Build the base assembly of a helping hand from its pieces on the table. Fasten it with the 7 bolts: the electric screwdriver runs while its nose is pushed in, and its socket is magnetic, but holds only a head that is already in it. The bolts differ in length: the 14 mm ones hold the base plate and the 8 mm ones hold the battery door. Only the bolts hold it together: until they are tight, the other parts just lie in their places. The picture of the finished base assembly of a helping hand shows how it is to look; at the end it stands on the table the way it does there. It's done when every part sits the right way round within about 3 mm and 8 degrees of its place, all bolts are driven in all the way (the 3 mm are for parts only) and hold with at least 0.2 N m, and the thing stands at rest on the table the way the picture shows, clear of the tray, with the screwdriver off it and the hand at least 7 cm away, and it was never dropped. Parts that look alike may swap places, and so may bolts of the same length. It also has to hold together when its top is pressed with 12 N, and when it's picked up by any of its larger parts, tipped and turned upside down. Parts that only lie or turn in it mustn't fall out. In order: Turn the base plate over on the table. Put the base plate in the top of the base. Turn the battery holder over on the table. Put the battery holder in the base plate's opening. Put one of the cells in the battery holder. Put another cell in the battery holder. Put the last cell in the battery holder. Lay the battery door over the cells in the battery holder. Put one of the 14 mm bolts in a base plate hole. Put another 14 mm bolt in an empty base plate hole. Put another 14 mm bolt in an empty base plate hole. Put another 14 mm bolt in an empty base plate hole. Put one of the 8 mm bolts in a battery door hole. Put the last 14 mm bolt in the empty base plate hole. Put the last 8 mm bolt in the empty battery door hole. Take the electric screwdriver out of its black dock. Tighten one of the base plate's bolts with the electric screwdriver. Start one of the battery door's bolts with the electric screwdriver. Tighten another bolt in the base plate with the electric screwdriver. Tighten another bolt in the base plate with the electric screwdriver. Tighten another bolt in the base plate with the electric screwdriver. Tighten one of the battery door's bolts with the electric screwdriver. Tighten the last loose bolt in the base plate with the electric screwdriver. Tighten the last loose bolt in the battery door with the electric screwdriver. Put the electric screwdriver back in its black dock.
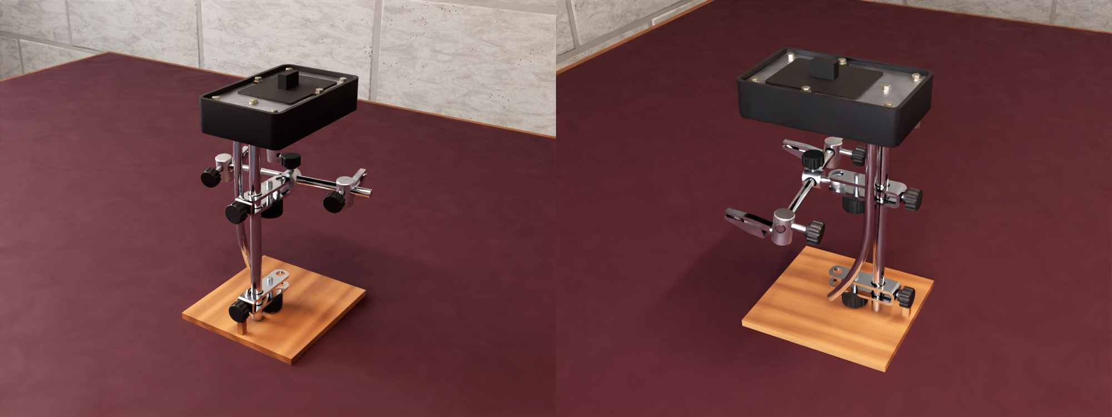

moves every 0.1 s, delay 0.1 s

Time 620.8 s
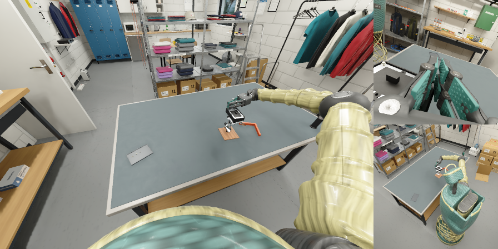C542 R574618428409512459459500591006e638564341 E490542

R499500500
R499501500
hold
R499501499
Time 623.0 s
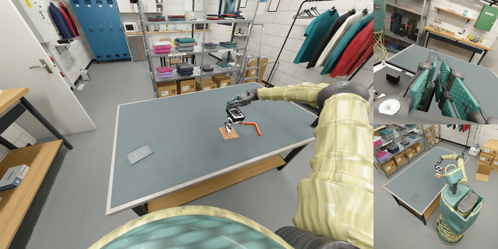C542 R574617428409511459459500591010e633556345 E490542

hold
hold
R499500499
R499499499
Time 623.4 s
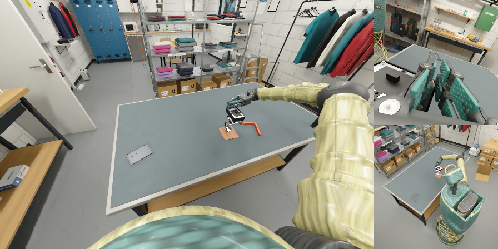C542 R574617428409511459459500591010e633556345 E490542

R499498500
R499497500
R499496500
R500495499
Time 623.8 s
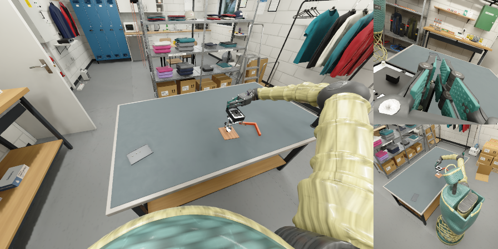C542 R574617428409512459459500591010e633556344 E490542

R500494499500500500509
hold
hold
hold
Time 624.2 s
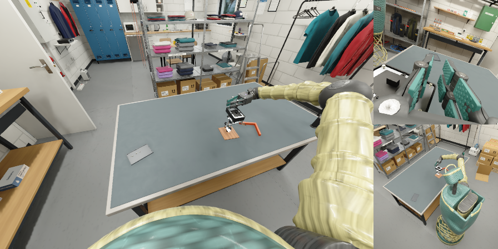C542 R575615428409512459459500591019e634555344 E490542

R499499500
hold
hold
hold
